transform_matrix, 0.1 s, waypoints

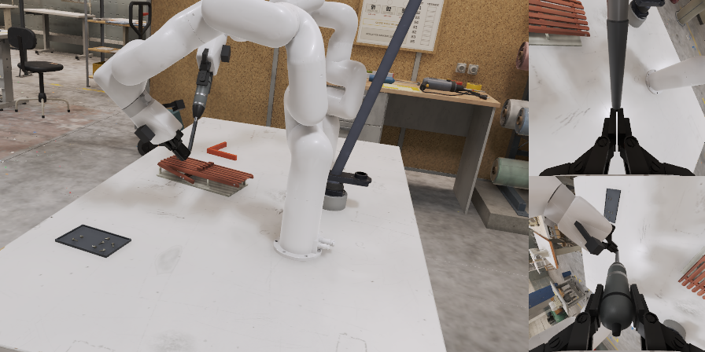R 398 127 357, -6 65 -76, 7 -76 -65, 35. L 401 287 198, -62 -29 -73, -76 46 46, 2. Camera -16 1429 593, 15 -93 -35, -97 -20 10
right matrix: 0.995 0.072 -0.064 0.398 0.096 -0.757 0.646 0.127 -0.002 -0.649 -0.760 0.357; gripper: 0.035
left matrix: -0.203 -0.758 -0.619 0.401 -0.842 0.458 -0.286 0.287 0.501 0.463 -0.731 0.198; gripper: 0.002

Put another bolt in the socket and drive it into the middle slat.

right matrix: 0.995 0.072 -0.063 0.397 0.096 -0.755 0.649 0.127 -0.001 -0.652 -0.758 0.355; gripper: 0.020
left matrix: -0.203 -0.758 -0.620 0.402 -0.839 0.461 -0.289 0.286 0.505 0.461 -0.729 0.196; gripper: 0.000
